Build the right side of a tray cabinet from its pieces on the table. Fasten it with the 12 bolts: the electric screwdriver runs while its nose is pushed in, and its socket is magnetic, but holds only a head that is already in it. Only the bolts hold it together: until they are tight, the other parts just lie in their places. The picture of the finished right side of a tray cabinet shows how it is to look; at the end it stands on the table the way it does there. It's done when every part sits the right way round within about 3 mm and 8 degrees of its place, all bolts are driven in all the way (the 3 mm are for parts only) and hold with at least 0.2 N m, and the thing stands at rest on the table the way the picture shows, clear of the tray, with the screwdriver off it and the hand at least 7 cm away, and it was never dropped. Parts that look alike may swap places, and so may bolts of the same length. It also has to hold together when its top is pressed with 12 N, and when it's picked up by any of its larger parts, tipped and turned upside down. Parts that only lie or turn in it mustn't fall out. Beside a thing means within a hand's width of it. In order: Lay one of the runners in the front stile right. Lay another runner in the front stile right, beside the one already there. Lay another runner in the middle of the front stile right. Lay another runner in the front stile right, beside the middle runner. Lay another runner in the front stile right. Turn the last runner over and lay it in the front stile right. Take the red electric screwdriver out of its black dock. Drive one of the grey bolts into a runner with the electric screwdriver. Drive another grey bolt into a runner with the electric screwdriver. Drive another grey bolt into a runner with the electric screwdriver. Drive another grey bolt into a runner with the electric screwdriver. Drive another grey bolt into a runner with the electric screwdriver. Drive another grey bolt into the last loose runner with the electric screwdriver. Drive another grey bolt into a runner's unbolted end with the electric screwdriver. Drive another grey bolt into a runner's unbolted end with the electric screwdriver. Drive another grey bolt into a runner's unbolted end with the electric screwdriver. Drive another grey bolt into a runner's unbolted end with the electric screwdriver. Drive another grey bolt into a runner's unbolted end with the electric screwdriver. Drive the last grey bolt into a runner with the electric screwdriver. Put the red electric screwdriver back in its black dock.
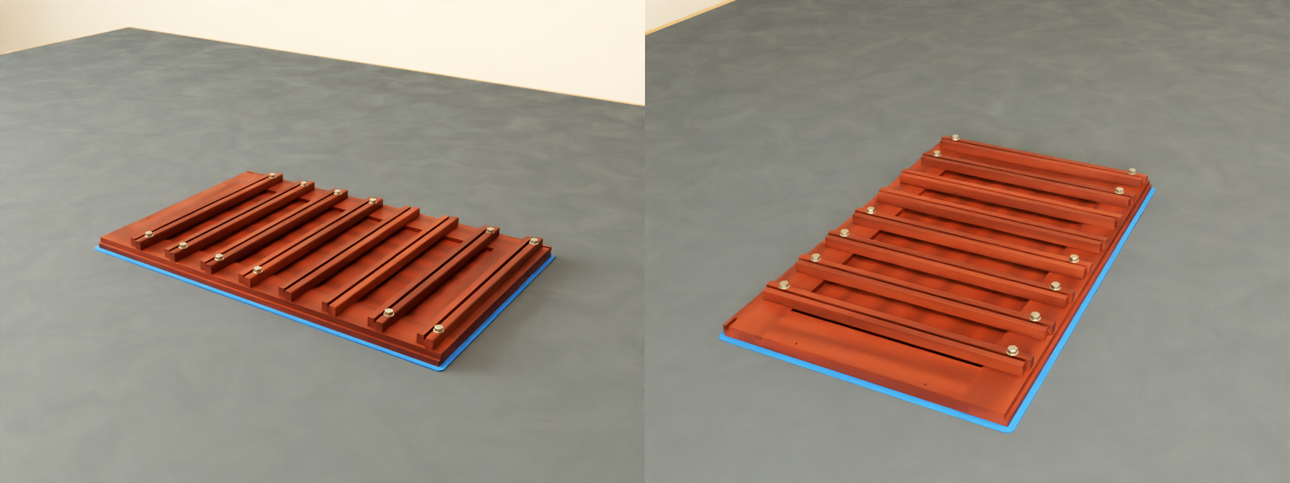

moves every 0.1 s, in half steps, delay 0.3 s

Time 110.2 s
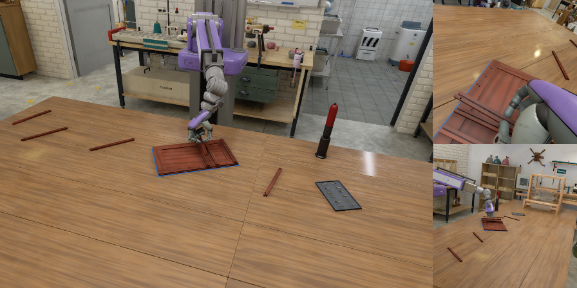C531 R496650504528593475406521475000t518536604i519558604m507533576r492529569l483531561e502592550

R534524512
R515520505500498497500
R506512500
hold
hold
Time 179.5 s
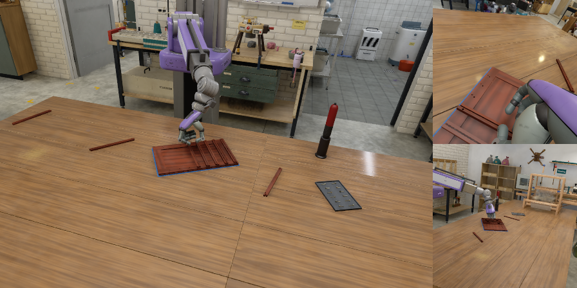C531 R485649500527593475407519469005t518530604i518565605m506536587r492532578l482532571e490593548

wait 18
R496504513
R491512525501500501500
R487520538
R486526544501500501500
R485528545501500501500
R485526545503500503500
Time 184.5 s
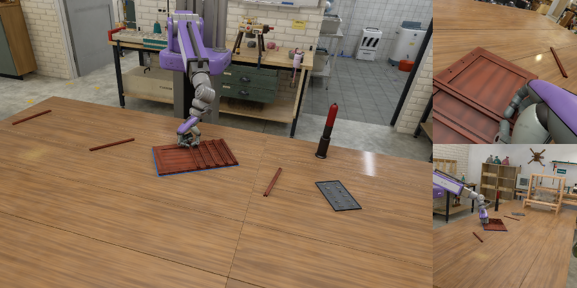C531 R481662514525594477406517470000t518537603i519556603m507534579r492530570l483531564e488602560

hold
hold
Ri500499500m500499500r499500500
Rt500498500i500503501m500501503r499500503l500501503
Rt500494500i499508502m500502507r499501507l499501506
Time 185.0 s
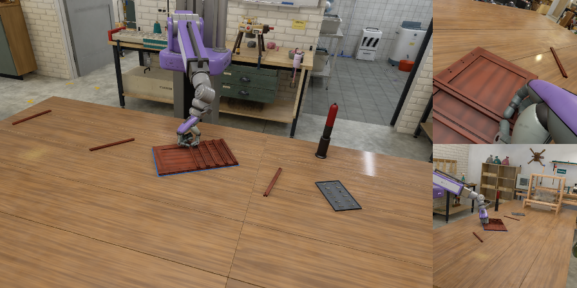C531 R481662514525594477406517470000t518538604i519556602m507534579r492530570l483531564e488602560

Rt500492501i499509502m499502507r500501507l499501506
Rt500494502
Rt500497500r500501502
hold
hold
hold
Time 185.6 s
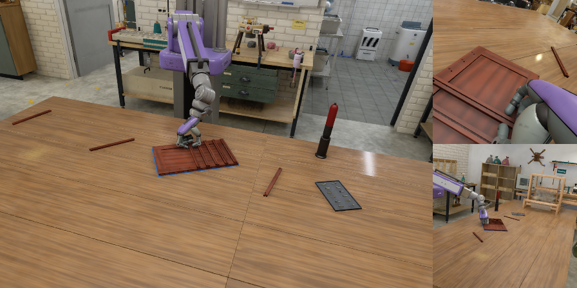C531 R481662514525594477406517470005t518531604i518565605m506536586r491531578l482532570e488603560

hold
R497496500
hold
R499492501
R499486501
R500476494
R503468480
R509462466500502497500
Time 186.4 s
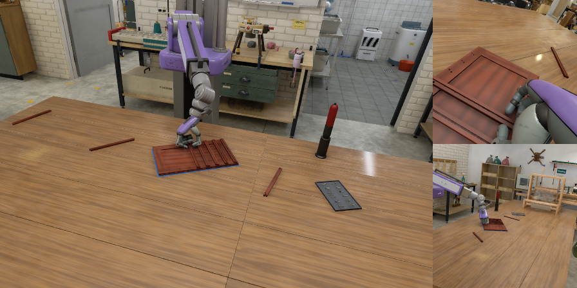C531 R481662513525594477406517470005t518530604i518565605m506536586r491531578l482532570e488602560

R514458454501502496500
R515460449501502496500
R512466455501502496500
R508474468
hold
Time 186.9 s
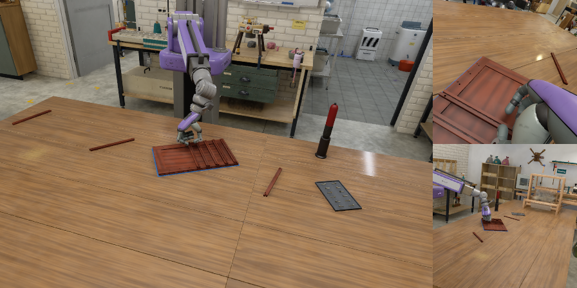C531 R483653506526594478406519471006t518530604i518565605m506536586r491531578l482532570e489594551

hold
R499498501
hold
hold
hold
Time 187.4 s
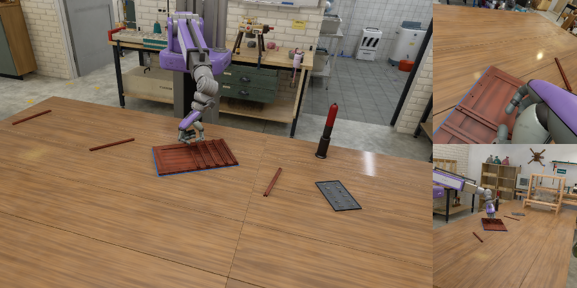C531 R485649501527594478406521471006t518530604i518565605m506536586r491531578l482532570e490592547

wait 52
R497498500500498500500
R490496493500494500500
R482494481497486500500
R471492470497476500500
R461490463499468501500
R451488458499462501500
R450488459497462500500
R448488464497460500500
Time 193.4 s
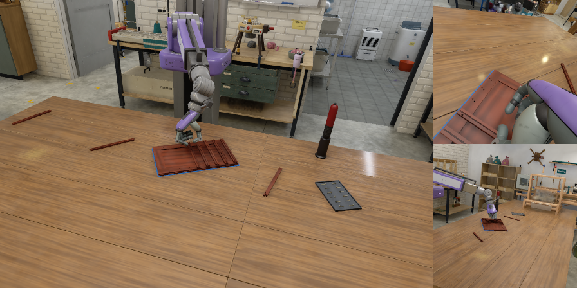C531 R481648496530594481410520460006t518530604i518565605m506536586r491531578l482532570e483591544

R448488469497460500500
R448490475497460500500
R448490481497462500500
R445492486497462500500
R445494492496460499500
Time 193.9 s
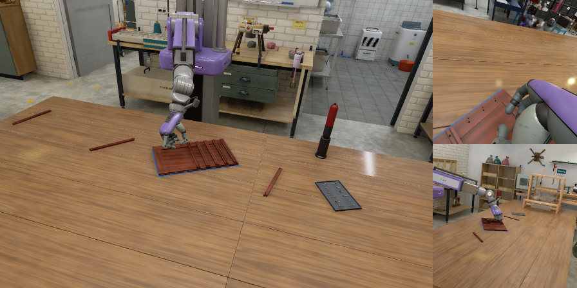C531 R470646488534594490427519435006t518530604i518565605m506536586r491531578l482532570e470590539

R443496496496460499500
R442498500497460500500
R442498503497460500500
R440500507499460499500
R440502513499460499500
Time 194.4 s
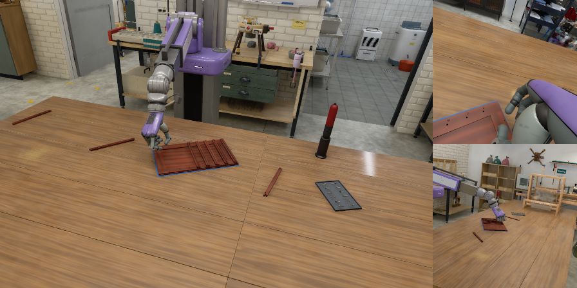C531 R457645485536593500453518414006t518530604i518565605m506536586r491531578l482532570e451589535

R439504520499460499500
R439506526497462500500
R439508529499462499500
R439512534499460499500
R437512541499460499500
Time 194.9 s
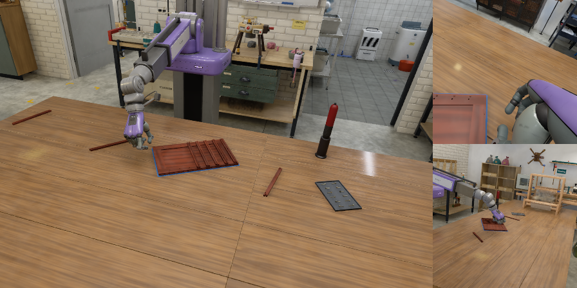C531 R441646488534593511488516402006t518530604i518565605m506536586r491531578l482532570e428591534

R435514548499460499500
R433514554500460500500
R430516557500460500500
R428516561501460499500
R425514564500462497500
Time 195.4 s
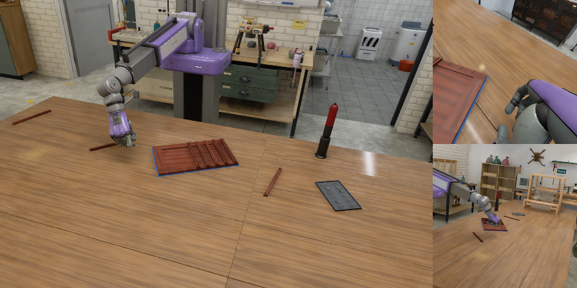C531 R427649496530593520518515403006t518530604i518565605m506536586r491531578l482532570e413594536

R431512561501466499500
R447506549500474500500
R467502532500482500500
R484500515
hold
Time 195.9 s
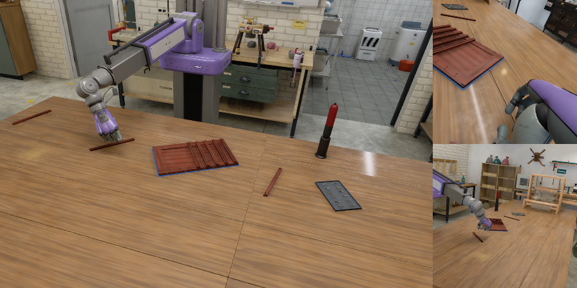C531 R409653512524593528548514414006t518530604i518565605m506536586r491531578l482532570e393598541

hold
hold
hold
hold
hold
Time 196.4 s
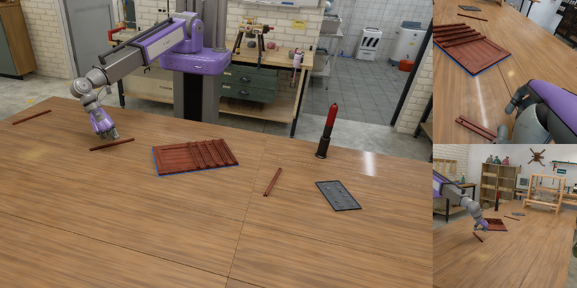C531 R405653515521593530555514418006t518530604i518565605m506536586r491531578l482532570e389598542

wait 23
R499500501
R494508503
R489520505
R483534508501500501500
R479542510501502501500
R483542508
R490532507
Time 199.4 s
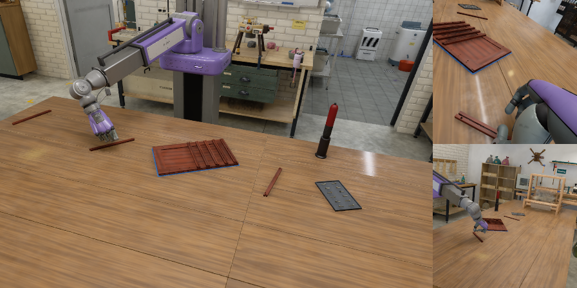C531 R403656516522593530555514418006t518530604i518565605m506536586r491531578l482532570e388600543

R494520506
R496510504
R499504501
Ri499501501
hold
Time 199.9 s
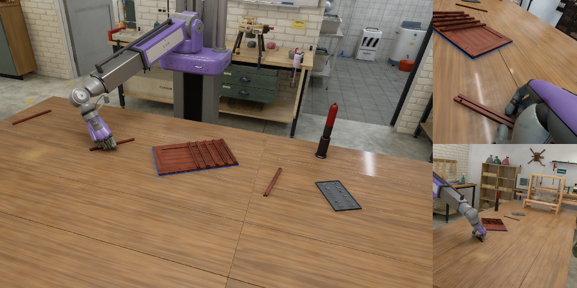C531 R400664517521593530554514417005t518530604i519565604m506536586r491531578l482532570e385608544

Ri499502502
hold
Ri499503503
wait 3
R499500501t500502500i500500501
Rt500501500
Rt500503499i500497499m500499498r500499497l501500498
Rt500503499i500497499m501498496r500499496l501499496
Ri500497499m501498496r500499496l502499496
Rt500502500i500498500m500498496r500499496l501499496
Rt500502500i500498500m500498496r500499496l501499496
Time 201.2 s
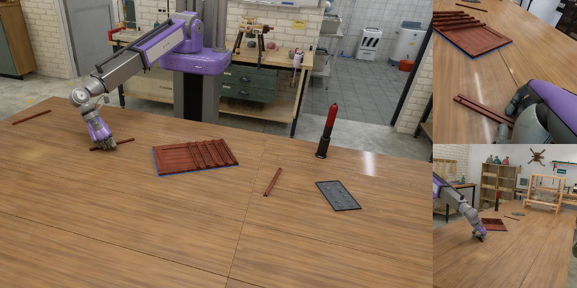C531 R400665517521593530554514417002t518532603i518563604m506536585r491531577l482532569e385608544

Rt500500501i500501501m500501503r500501503l500500504
Rt500500501i500499500m500503506r500501505l499502506
Rt500503501i501496500
Rt500504500
R499500501t500503500i500498500
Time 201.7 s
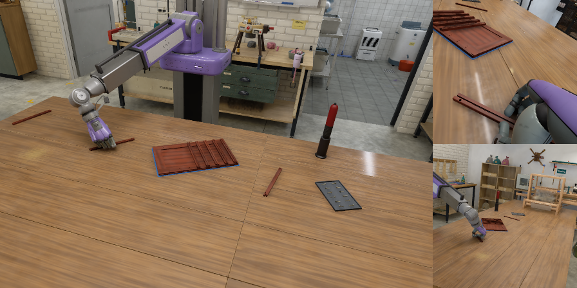C531 R400665517521593530554515417000t518534604i519560604m507534584r491531576l483531568e385608543

Rt500502498i500499498m500500499r500500499l501500500
Rt500503498i500498498m500498496r500499496l501499497
Rl501499496
Rt500503499i501496499m500498496r500499496
Rm500498496r500499496l501499496
Rm500498496r500499496l501499496
Ri500497498m500499496r500499496
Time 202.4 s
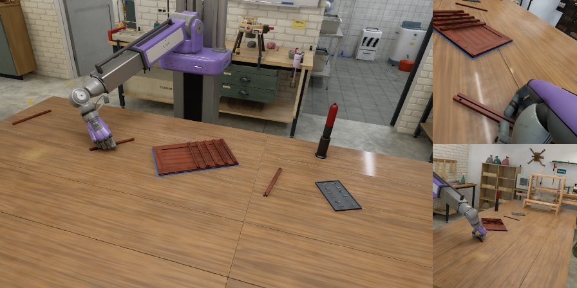C531 R400665518521593530554515417000t518536604i519559604m507535584r492530575l482532568e385608544

Rm500500497r500499496l501500498
Rm500500497r500500497
Rm500500497r500500497
hold
hold
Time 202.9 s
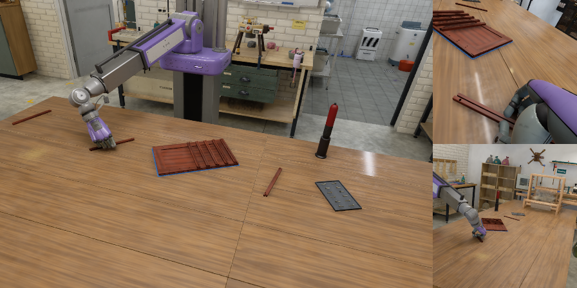C531 R400665517521593530554515417000t518536604i519558604m507533578r492529570l483531562e385608543

R501498501
R501490501
R501482501t500503498
R500474500
R500470500
R501470501i500498499
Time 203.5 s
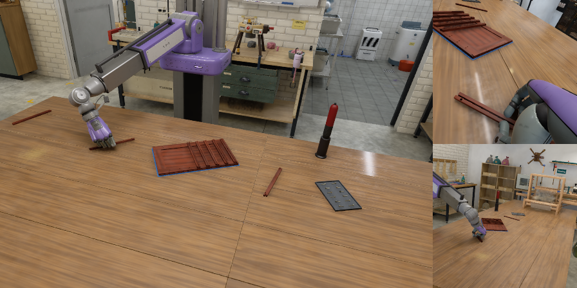C531 R400663517521593530554515417000t518536604i519558603m507533576r492529569l483531561e385606544

R500476503
R500486503
hold
hold
hold
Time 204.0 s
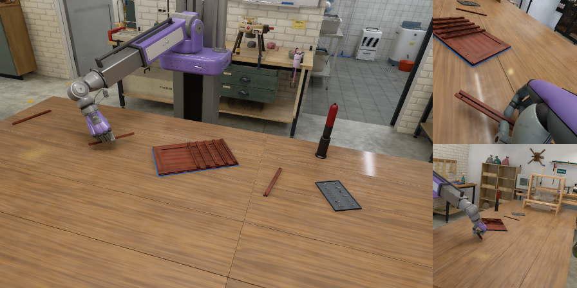C531 R400657517521593530554515417000t518536604i519558603m507533576r492529569l483531561e385602544

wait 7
Ri500498500
hold
Rt500503497
hold
hold
hold
hold
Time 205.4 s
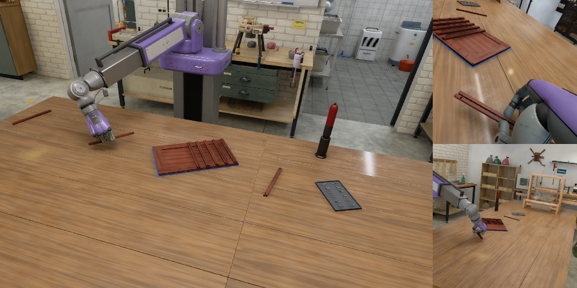C531 R400657518521593530554515417000t518536604i519558604m507533576r492529569l483531561e385601544

hold
hold
hold
Rt500503498
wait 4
R503496497500502500500
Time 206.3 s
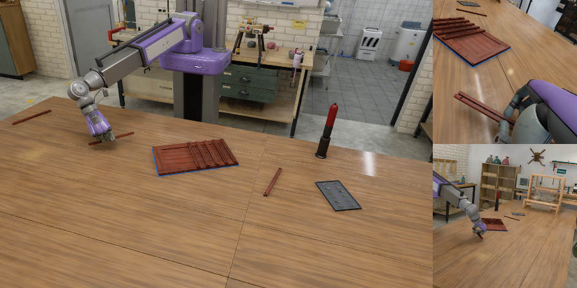C531 R400657518521593530554515417000t518537604i519558604m507533576r492529569l483531561e385601544

R512494489500506500500
R527492476500514500500
R546488461500524500500
R560482450501532501500
R567478443500536503500
R570476443500538503500
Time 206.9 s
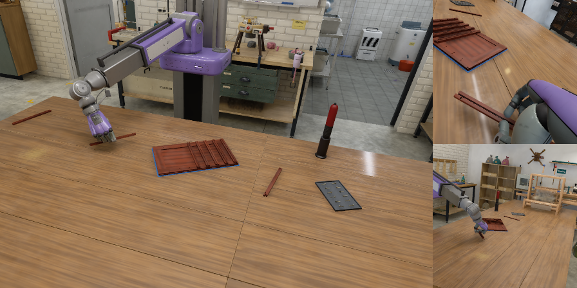C531 R405656513524593529547515413000t518537604i519558604m507533576r492529569l483531561e390600542

R570478446500540500500
R569478453500540500500
R567478457500540500500
R564478463500538503500
R559482466500538503500
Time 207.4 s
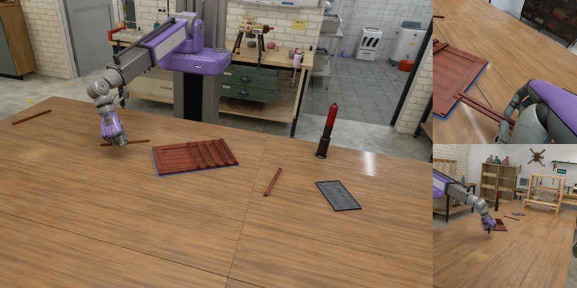C531 R422651499531593521516517403000t518537604i519558604m507533576r492529569l483531561e409595537

R557486470500538500500
R556488474500540500500
R556490480500538500500
R555492485500538500500
R555496491500538500500
